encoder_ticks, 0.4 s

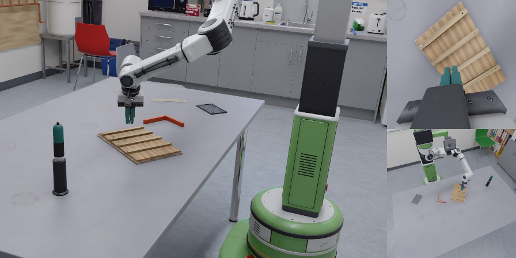R joints -106 76 119 90 -91 -58 76, 586 324 110, 14 -22 -97, -85 -52 0, 6. Torso joints 538. Base. Camera -172 1807 682, 30 -89 -34, -94 -34 7
837,2915,3400,3068,1012,1393,2917,6,538,0,0,2048

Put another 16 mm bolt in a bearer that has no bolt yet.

760,2860,3358,2889,884,1332,3231,5,538,0,0,2048
